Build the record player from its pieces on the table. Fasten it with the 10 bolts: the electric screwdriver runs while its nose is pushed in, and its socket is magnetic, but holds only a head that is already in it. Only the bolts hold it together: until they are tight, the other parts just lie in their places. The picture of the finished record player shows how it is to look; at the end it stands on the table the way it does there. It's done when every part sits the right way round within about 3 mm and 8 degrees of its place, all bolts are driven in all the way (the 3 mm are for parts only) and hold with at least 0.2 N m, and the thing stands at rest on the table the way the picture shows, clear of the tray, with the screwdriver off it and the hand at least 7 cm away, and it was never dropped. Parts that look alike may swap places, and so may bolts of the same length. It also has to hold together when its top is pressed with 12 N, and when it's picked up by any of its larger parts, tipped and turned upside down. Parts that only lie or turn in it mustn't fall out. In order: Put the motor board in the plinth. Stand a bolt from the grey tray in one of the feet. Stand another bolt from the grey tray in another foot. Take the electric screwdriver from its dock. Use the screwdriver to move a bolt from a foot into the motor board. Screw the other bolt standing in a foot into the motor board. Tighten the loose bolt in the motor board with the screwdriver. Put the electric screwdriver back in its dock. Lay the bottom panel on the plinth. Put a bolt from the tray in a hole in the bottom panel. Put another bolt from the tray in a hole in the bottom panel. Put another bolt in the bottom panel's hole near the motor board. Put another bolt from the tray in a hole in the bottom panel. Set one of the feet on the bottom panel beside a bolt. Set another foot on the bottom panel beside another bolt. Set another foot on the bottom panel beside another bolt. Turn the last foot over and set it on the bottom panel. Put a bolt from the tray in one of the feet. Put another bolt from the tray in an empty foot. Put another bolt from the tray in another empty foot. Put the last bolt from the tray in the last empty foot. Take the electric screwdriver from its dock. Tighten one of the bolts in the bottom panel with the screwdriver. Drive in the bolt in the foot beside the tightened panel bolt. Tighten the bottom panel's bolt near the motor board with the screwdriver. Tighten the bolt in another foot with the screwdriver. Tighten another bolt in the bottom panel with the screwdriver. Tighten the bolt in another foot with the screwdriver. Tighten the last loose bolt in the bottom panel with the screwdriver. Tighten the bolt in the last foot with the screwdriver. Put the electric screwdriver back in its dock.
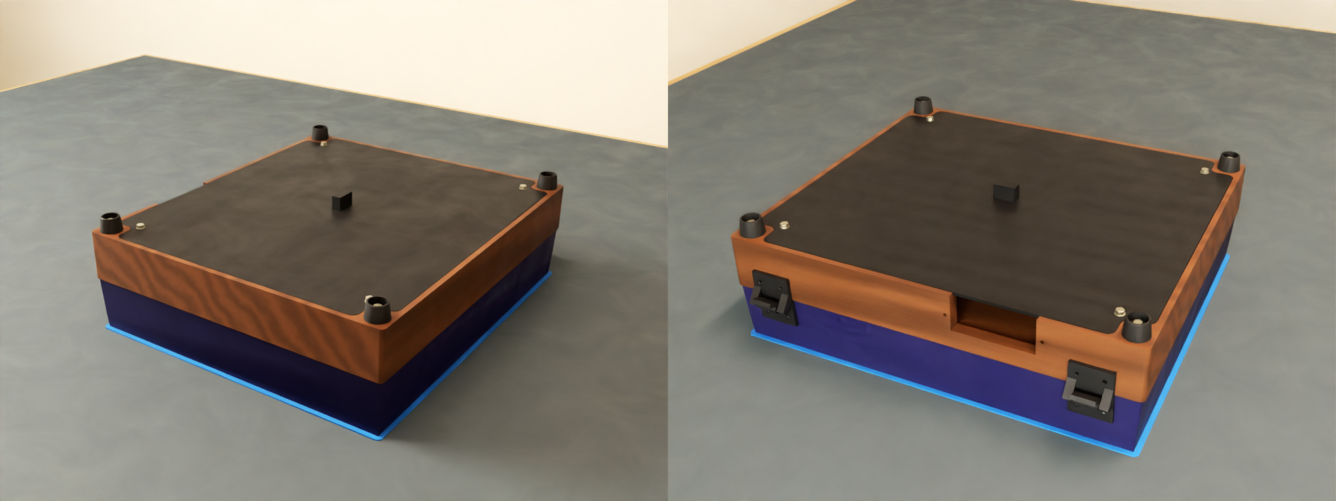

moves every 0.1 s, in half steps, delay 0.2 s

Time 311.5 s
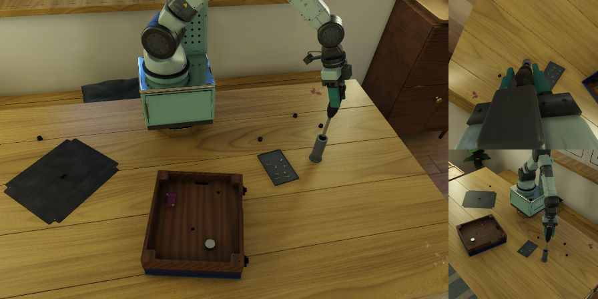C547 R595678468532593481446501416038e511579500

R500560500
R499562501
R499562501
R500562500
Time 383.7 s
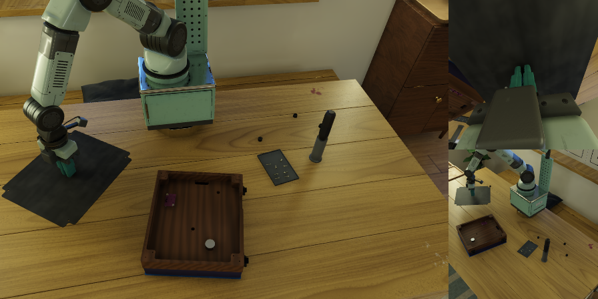C547 R394711415500600500409500542007e424587453

R590496447500488500500
R595494453499488499500
R596494458499488499500
R597494462500486500500
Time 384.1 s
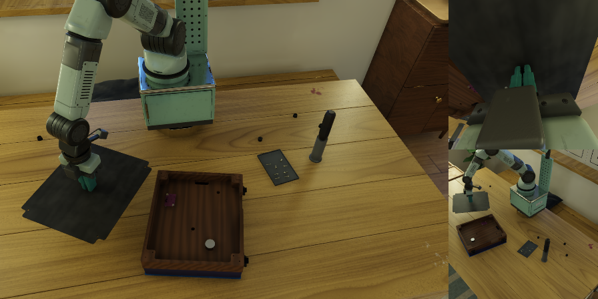C547 R412711403499600500406499533007e436588447

R601498466500486500500
R597502473500488500500
R599502476500488500500
R603500481499488501500
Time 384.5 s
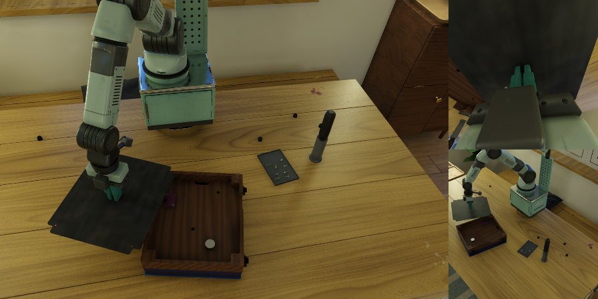C547 R432710395499600499403500524007e447588445

R608500487499488501500
R605502492499488499500
R605502495499488499500
R603500499500488500500
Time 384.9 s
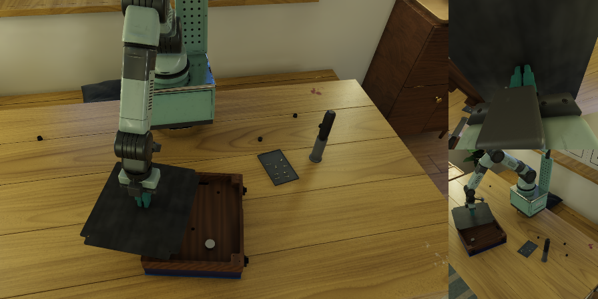C547 R453711391499600499401499516007e460589444

R600500502500490500500
R589502504500490500500
R569508506500492500500
R544516504
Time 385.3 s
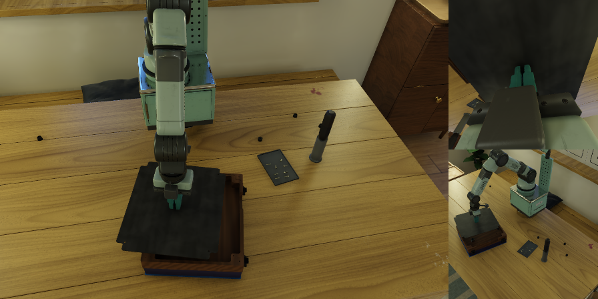C547 R475711390499600499400499508007e471590444

R527524503500498500500
R511528501
R506532500
R500530500
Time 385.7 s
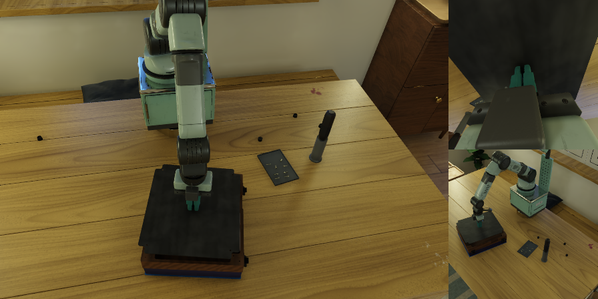C547 R485714391499600499400499504007e477593444

R500522503
R499510501
hold
hold
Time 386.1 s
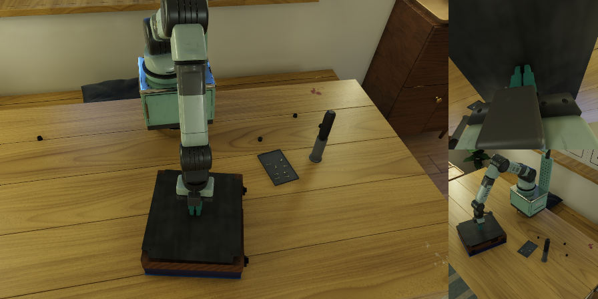C547 R486720391499600498400499504007e478597441

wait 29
R500502500
R501506499
R501508499
R501506499
